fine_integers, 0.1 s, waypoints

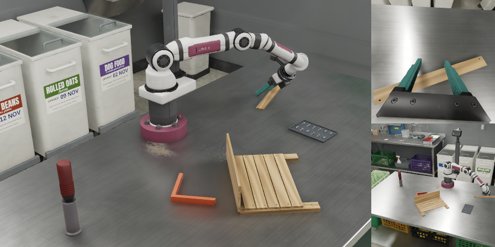R 89 503 17, -70 6 -71, 9 100 0, 60. Camera 1293 -1259 952, -61 65 -45, 74 67 -3
8918,50341,1724,-1105,-23572,-414,6039

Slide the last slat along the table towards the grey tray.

11029,50157,1659,-1133,-24016,-377,6039
